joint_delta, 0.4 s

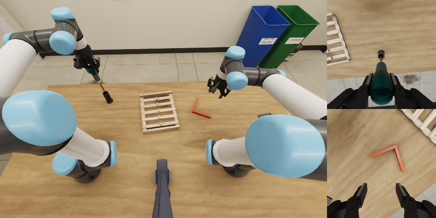R joints -9 -13 127 114 90 37, 437 -340 180, 0 0 -100, 71 70 0, 63. L joints -11 -5 102 97 91 -16, 531 378 302, 0 0 -100, 9 100 0, 37. Camera -91 -2 850, 53 -2 -85, -3 -100 0

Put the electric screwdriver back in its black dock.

L500503508511500500491
